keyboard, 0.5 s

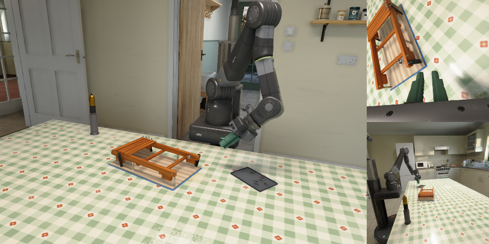R 172 399 952, -67 72 16, 69 53 49, 13. Base. Camera 504, 1 31 95, 100 -3 0

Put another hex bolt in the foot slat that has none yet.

> d38 f10 s13 i12 q16 j1
